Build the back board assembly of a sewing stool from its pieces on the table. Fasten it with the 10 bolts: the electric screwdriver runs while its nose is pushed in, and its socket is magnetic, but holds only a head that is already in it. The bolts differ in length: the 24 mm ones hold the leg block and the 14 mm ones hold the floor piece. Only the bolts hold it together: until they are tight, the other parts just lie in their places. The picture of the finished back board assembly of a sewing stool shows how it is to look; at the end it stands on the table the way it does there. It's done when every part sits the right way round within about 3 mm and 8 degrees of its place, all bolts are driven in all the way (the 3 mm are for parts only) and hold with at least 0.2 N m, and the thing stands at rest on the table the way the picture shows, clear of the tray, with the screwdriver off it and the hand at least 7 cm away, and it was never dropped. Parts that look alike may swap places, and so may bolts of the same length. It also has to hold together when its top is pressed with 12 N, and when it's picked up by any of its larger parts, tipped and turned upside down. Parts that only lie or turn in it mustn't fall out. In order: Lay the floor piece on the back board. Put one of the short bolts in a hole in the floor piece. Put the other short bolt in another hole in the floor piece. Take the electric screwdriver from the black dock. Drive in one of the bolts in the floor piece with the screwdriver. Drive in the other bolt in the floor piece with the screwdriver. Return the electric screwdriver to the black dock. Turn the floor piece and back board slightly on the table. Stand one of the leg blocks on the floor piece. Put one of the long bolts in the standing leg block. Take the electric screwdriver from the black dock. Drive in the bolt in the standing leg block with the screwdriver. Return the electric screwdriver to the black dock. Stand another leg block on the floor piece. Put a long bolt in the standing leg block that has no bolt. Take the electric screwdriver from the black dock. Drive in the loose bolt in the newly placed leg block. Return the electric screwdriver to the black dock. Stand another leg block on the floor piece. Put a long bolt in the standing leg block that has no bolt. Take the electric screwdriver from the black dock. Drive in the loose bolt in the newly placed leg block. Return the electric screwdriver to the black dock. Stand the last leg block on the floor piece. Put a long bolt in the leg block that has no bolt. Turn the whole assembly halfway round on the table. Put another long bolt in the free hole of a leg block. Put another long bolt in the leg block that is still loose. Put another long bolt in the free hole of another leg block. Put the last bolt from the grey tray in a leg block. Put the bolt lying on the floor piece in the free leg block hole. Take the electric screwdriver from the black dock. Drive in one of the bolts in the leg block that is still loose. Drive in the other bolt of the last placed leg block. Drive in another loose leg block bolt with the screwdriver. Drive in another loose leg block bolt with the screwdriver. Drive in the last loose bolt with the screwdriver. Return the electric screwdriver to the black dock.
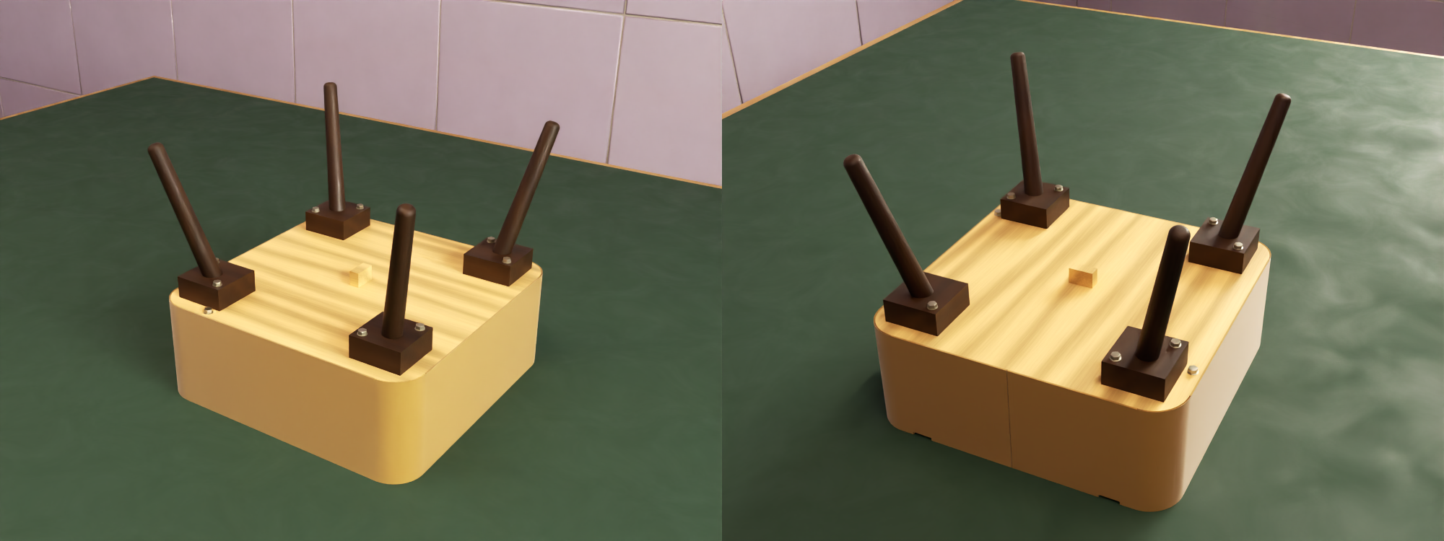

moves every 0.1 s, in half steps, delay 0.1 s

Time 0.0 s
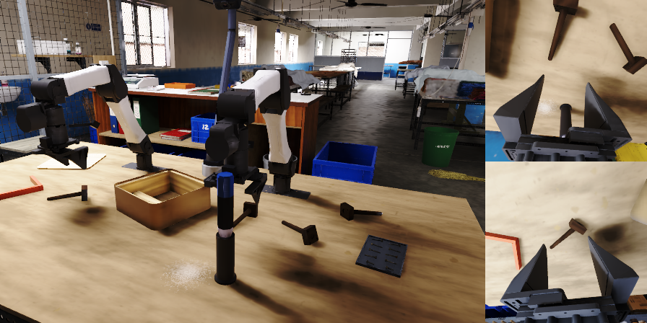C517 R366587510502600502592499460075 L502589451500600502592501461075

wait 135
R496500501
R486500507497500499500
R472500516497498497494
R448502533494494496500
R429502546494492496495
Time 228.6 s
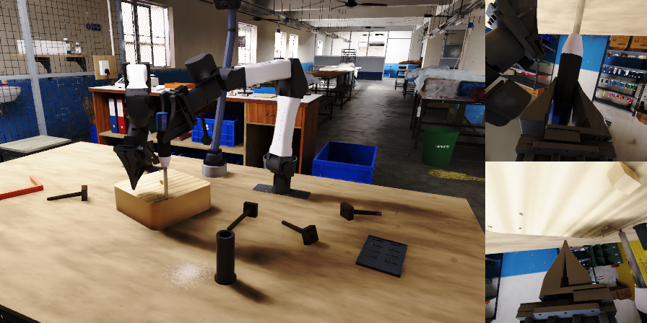C517 R425588471495576435599497490000 L447550461425541447559503419033

L497472503
hold
hold
hold
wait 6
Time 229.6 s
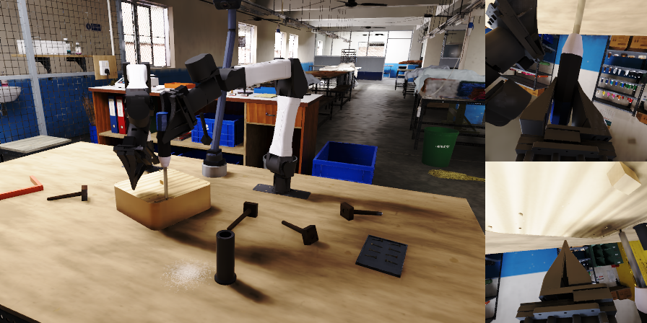C517 R425588471495576435599497490000 L447550461425541447559503419033

hold
hold
hold
hold
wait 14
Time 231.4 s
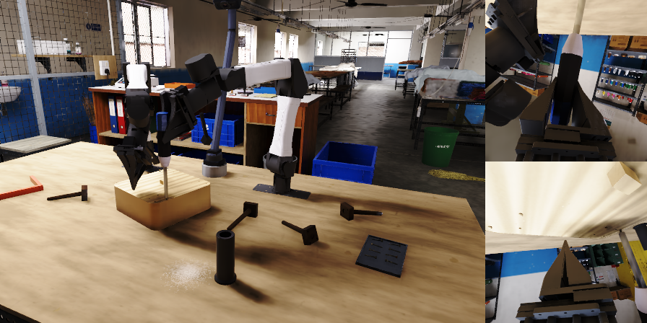C517 R425588471495576435599497490000 L447550461425541447559503419033

hold
hold
hold
hold
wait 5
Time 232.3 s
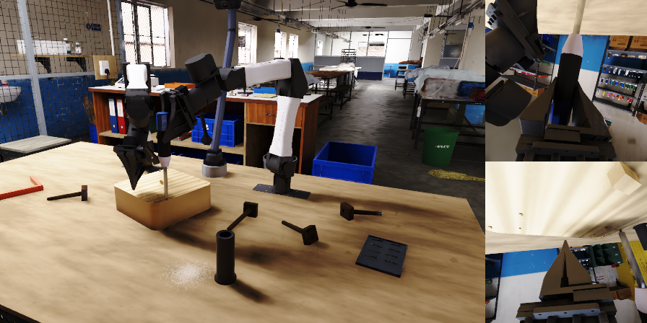C517 R425588471495576435599497490000 L447550461425541447559503419033

hold
hold
hold
hold
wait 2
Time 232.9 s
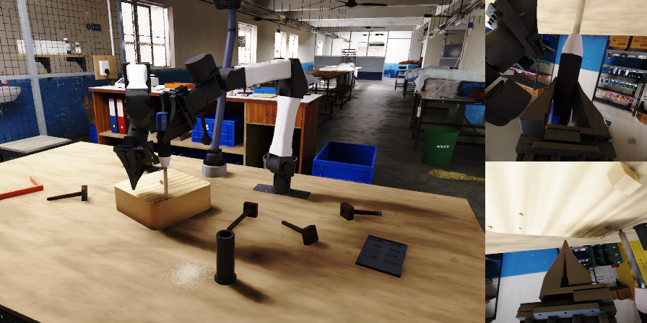C517 R425588471495576435599497490000 L447550461425541447559503419033

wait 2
L497476503
L503498508500500500500
L509528514507500491500
L520558521515500482500
L531586527522500471500
L543614538529500462500
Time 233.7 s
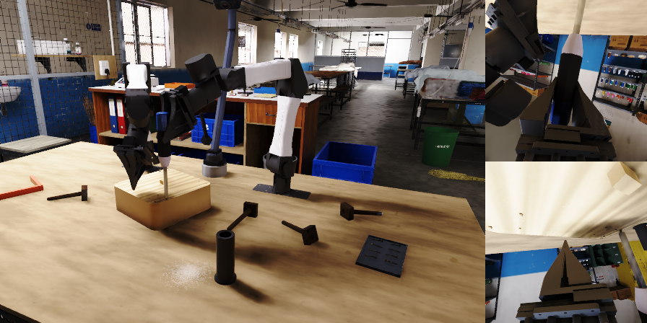C517 R425588471495576435599497490000 L447550461426541447559503419033

L557642546538500452500
L571666558545500442500
L583688568551498433500
L586692569553498433500
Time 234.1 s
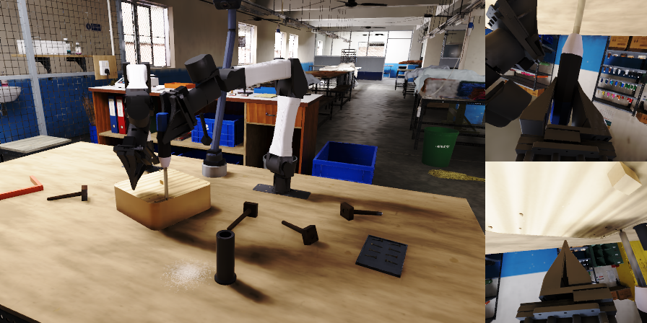C517 R425588471495576435599497490000 L448552462426543448559502419033

hold
L589688570
hold
hold
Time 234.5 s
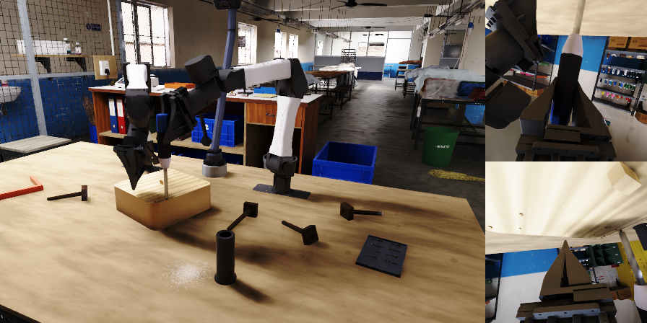C517 R425588471495576435599497490000 L448552461427543447559503420033

L589688570
hold
hold
hold
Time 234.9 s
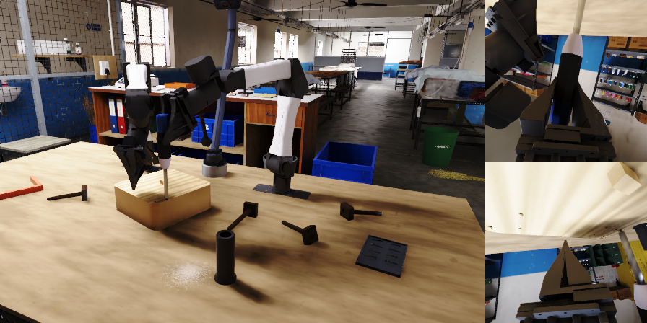C517 R425588471495576435599497490000 L448553461427543447559503420033

L589688572
hold
L591688572
hold
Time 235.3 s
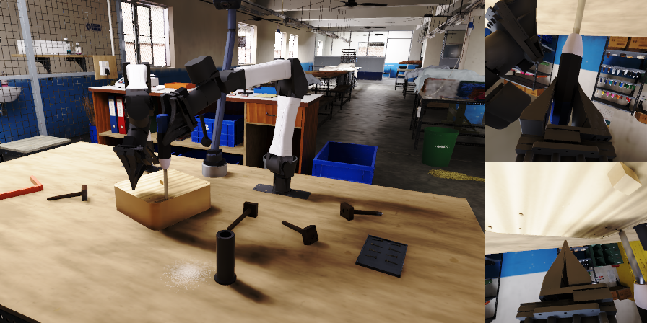C517 R425588471495576435599497490000 L448553461427543447559503420033

hold
L589688570
hold
hold
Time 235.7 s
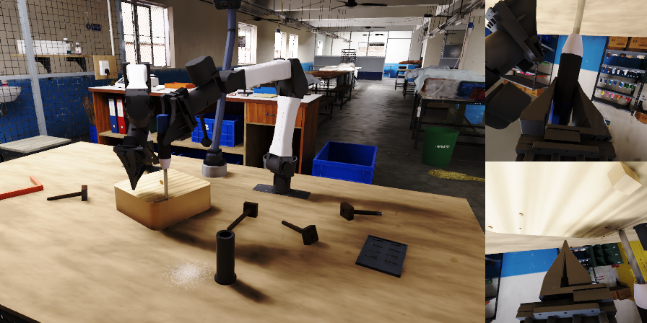C517 R425588471495576435599497490000 L448553461427543447559502420033

hold
hold
hold
hold
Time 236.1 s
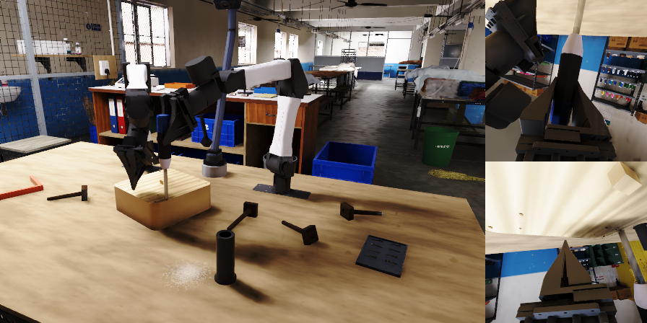C517 R425588471495576435599497490000 L448553461427543447559503420033

L589690570
hold
hold
L591688572
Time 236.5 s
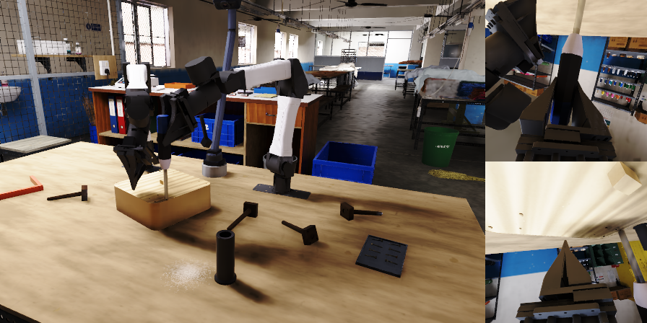C517 R425588471495576435599497490000 L448553462427543447559503420033

hold
hold
hold
L589686572
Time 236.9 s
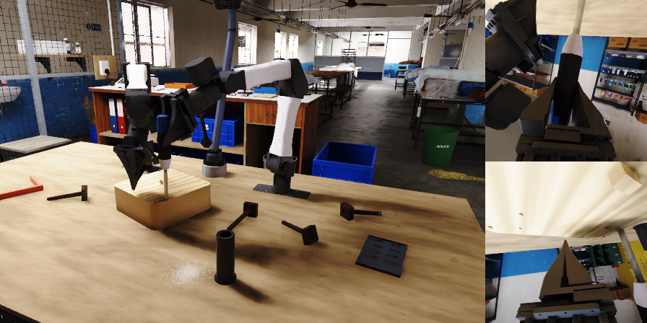C517 R425588471495576435599497490000 L448553462427542447559503420033

hold
L589688572
hold
hold
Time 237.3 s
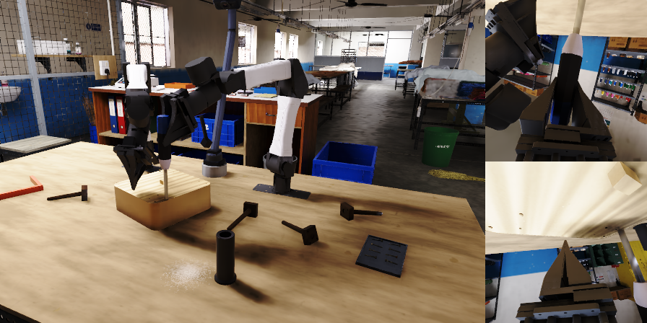C517 R425588471495576435599497490000 L448553462427543447559503420033

hold
L591688572
hold
hold
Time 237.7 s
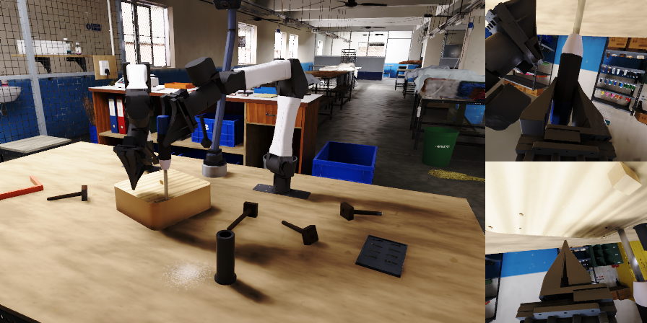C517 R425588471495576435599497490000 L448554461427543447560503420033

hold
hold
hold
hold
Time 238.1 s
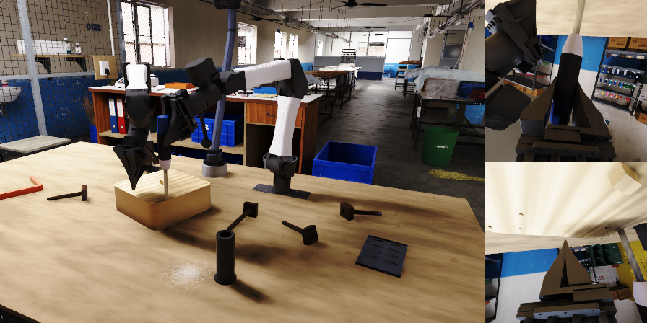C517 R425588471495576435599497490000 L448554461427542447560503420033

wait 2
L589684570
L578670564546502439500
L567650557542502445500
L557630546536502453500
L548608538530502460500
L535588534526504465500
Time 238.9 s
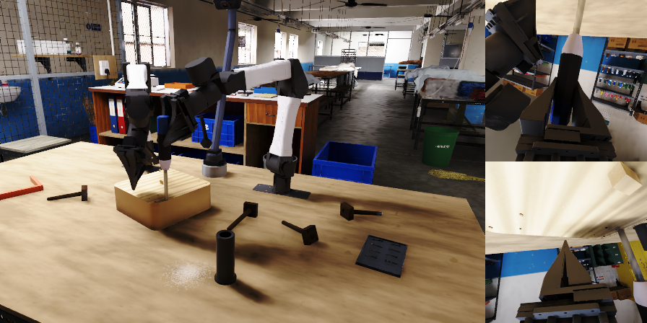C517 R425588471495576435599497490000 L448553461427542446560503420033

L528570526520502474500
L517552519516502479500
L511530513511502488500
L503508508504502494500
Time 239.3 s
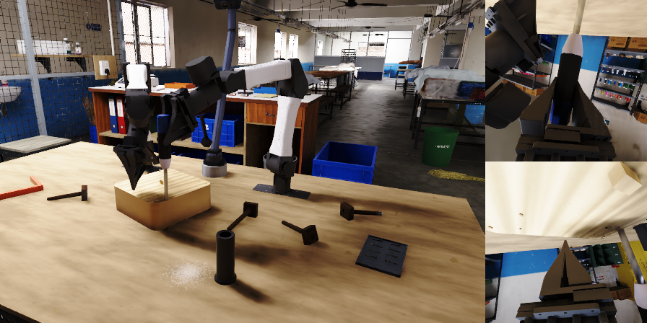C517 R425588471495576435599497490000 L448552461426541446560503420033

L497486503499504503500
L490464497493504509500
L485444495488504515500
L485438493487502517500
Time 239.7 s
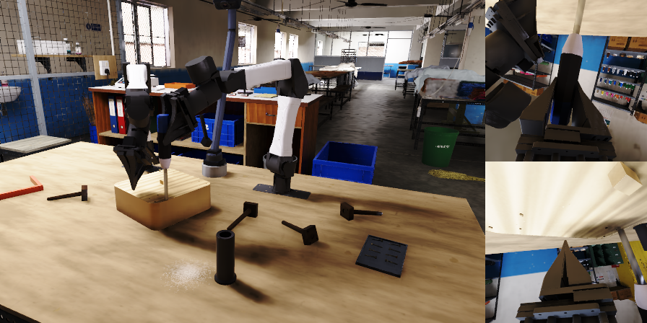C517 R425588471495576436599497490000 L448551461426540446560503420033

hold
L485438493
hold
hold
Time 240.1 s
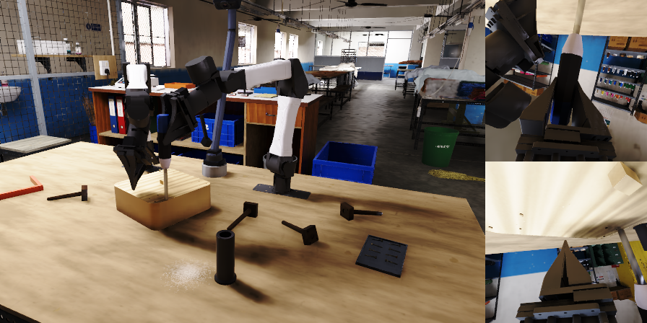C517 R425588471495576436599497490000 L448551461426540446560503420033

hold
L485438493
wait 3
R500514500 L485436493
R498520501 L482432491486502520500
R497528503505500502500 L482430491
R497538510510500503500 L482430491
R491544518514500504500
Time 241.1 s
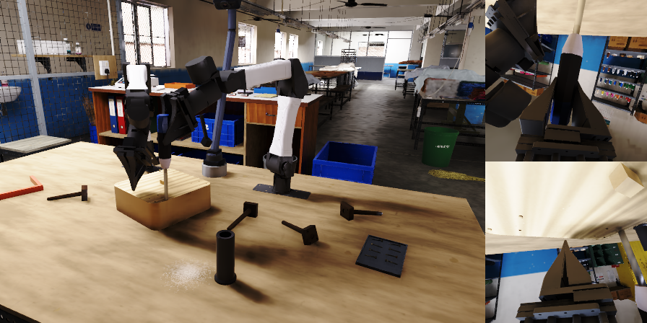C517 R426589471495576436599497490000 L448551461426540446560503420033

R492554531518498504500
R490566544525498506500 L482418491483502523500
R487578553532498506500 L480394490477502531500
R485584558534498507500 L479374488473502537500
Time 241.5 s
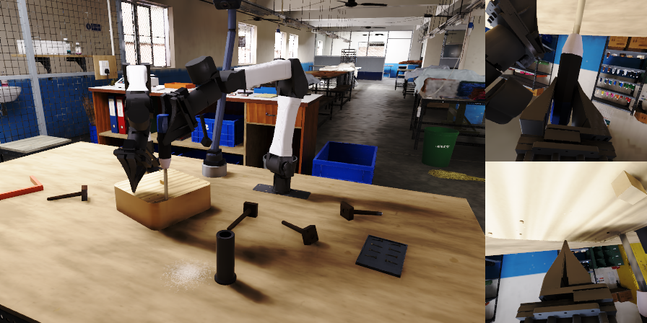C517 R425591471495577437599498490000 L448551461426540446560503420033

L477358489470502540500
L473344490467504544500
L474330488466502548500
R485584558 L475320490464502549500
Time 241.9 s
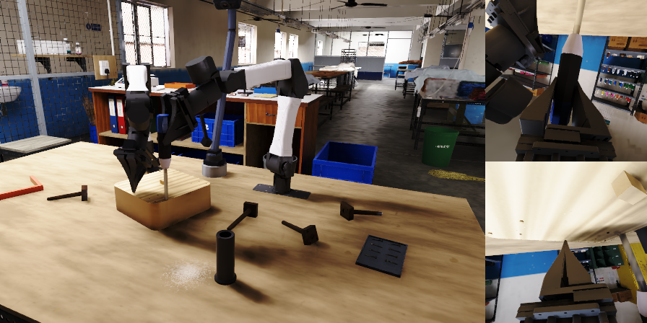C517 R425591471495577437599498490000 L447550461426540446560503420033

L475316490
L475318490
L478348491470502542500
L483378495476502534500
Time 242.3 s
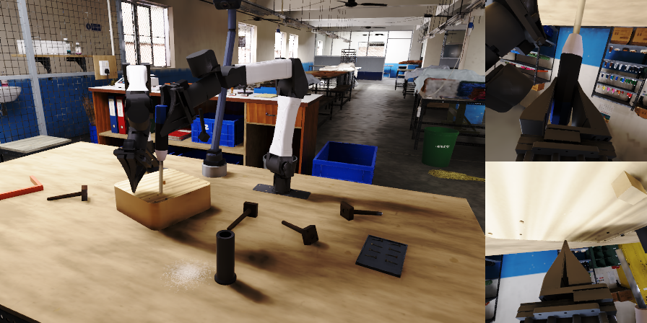C517 R425591471496577437599497490000 L446543460424533444560503420033

L484388497
hold
hold
hold
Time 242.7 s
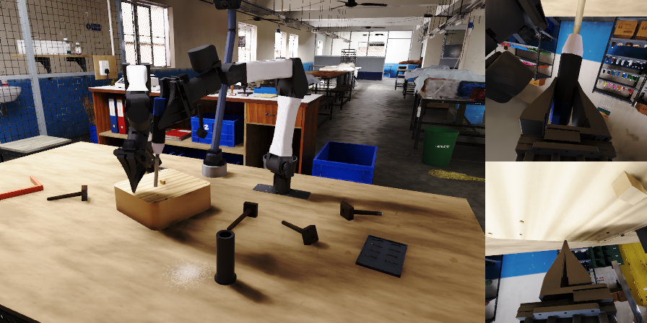C517 R425591471496577437599497490000 L445539459423530444560503420033

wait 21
L489404498
hold
hold
hold
hold
hold
hold
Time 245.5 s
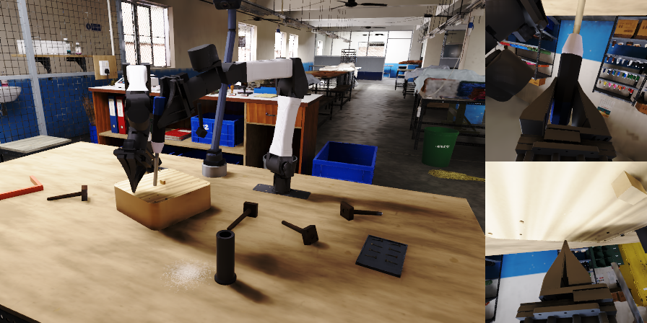C517 R425591471496577437599497490000 L445539459423530444559503420033

hold
hold
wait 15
R485578554532498508500 L488402502481504526500
R489562540525500506500 L489396512
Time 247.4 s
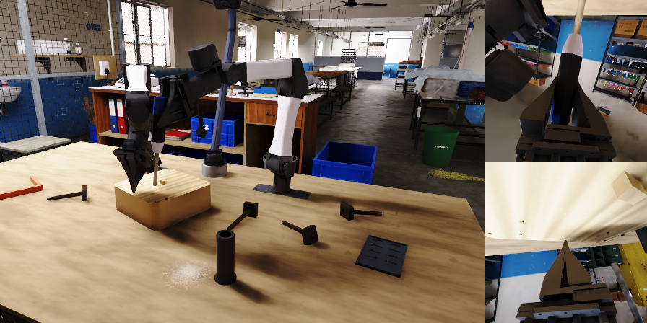C517 R425591471495577436599497490000 L445539460422530444559503419033

R492546524517500505500 L493386528483508525500
R493528511507500502500 L497372552485512522500
R495512504503500501500 L506358570486516522500
R501502508503500501500 L512348587487518524500
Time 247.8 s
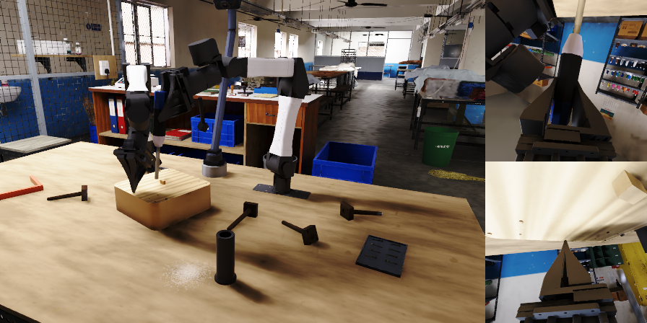C517 R425590471495576436599497490000 L445533467420532449554503416033

R502492518 L517352596489520523500
R500484525504498501500 L513366602490520520500
R496476536504492501500 L505384604492518520500
R486470543504484499500 L494404610494518519500
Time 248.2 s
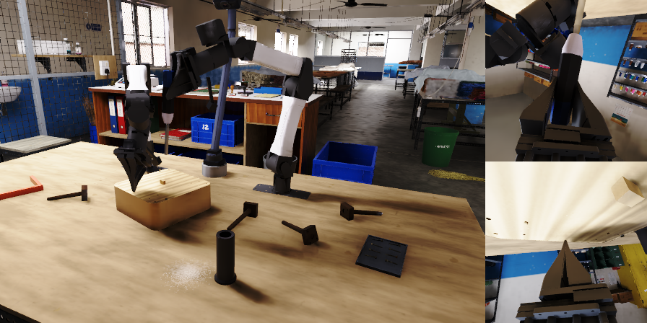C517 R425589473496578438600498491000 L448522485415534460544504410033

R479468548501476497500 L489418612494520519500
R472472552497468497500 L489426614497520520500
R469482556494462496500 L486436605497520520500
R472490559494458496500 L469454587497516520500
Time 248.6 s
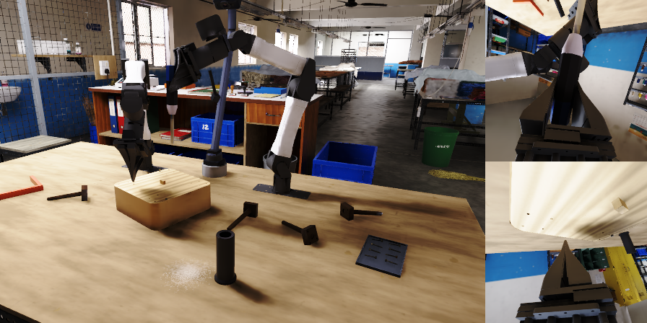C517 R422585481507578437600497507000 L446522504412538472532505405033

R478492559492458496500 L451472564497512522500
R484494557489460498500 L429498540499506522500
R486494556486460496500 L417522523
R488496555484460497500 L415536513500500519500
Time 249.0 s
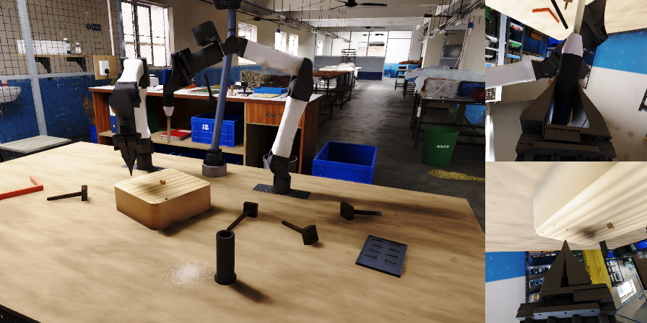C517 R418584492525575438594496533000 L438526516410538479524505403033

R491496554482460496500 L429530510
R496500550480462497500 L446512510499500522500
R499502540480468498500 L462488511
R505508526485478499500 L472468512
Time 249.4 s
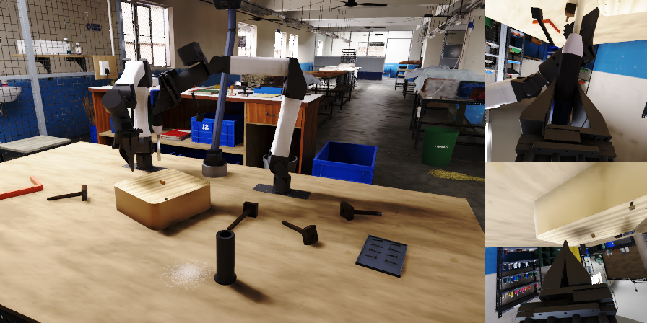C517 R416584502543567439582500557000 L429542518411540480523504403033

R508514512489486500500 L476458511500498525500
R510522503496492499500 L480454509
R510524499 L481452507
R509520497
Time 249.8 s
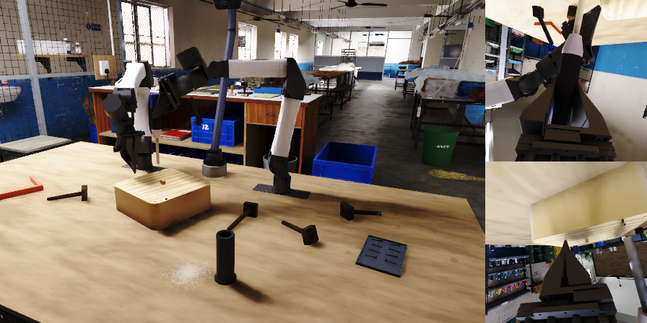C517 R418587503546565439579502562000 L428544520410540481523504403033

R508518497502498499500
hold
hold
hold
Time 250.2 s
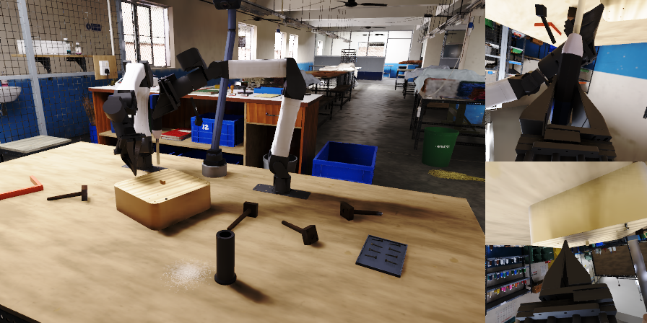C517 R418589503546564439578502562000 L428544520410540481523504403033

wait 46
L482444496
L481446494499496526500
L483450493
L484452491498496524500
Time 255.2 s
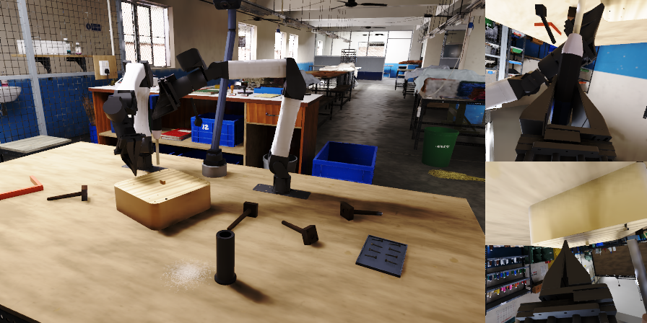C517 R418589503546564439578502562000 L428545520410539480523504403033

L487450492
L484446491497496522500
L484446491
L484448491
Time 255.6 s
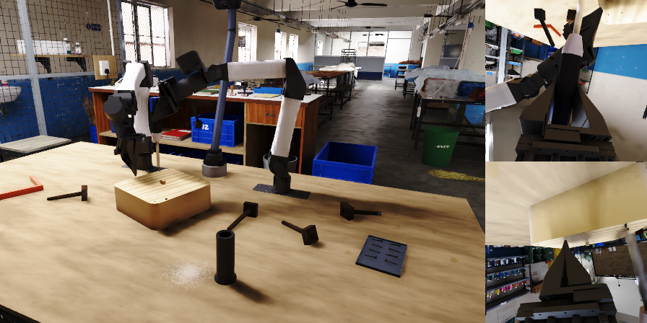C517 R418589503546564439578502562000 L428546519411540480524504403033

L484450491
L486452490
L488450491497498522500
L489450493497498522500
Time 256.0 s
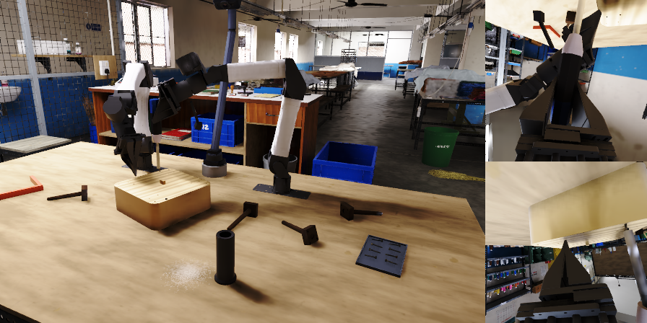C517 R418589503546564439578502562000 L428548519411541479524504403033

L489452493497498520500
L491456493498498518500
L494460494
hold
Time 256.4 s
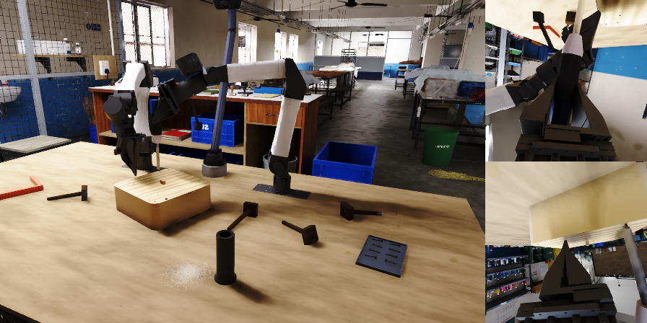C517 R418589503546565439578502562000 L428548519411540479524503403033

L494462494
hold
hold
hold
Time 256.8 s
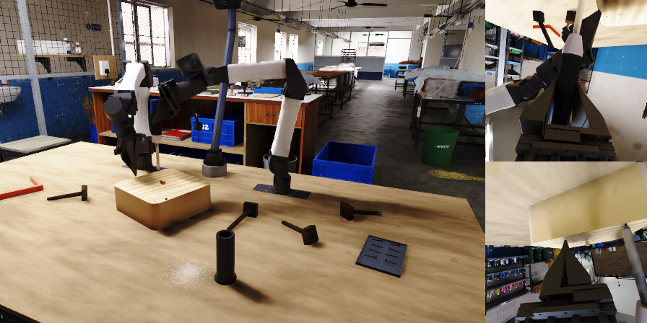C517 R418589503546565439578502562000 L428548519411540479524504403033

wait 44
L498470494498498511500
L506486492498498505500
L509494490498498501500
L510494492
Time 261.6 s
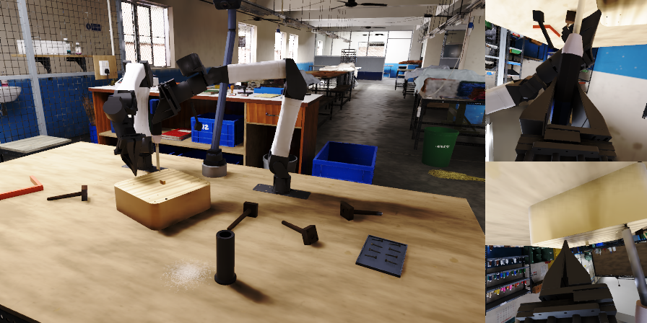C517 R418589503546565439578502562000 L428548519411540479524503403033

L512494492
hold
L510494492
L510494492
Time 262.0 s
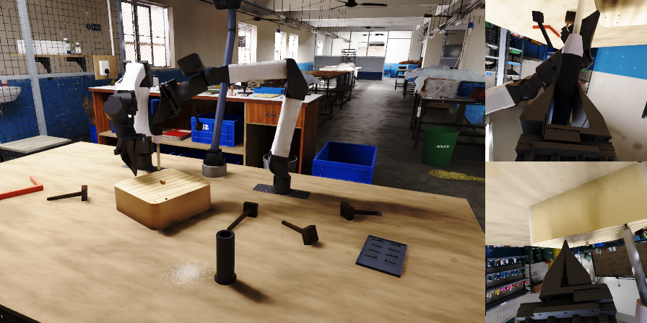C517 R418589503546565439578502562000 L429548519411540479524503403033

L511492496499500503500
L508492506501500504500
L501484508502500506500
L487474507501500510500
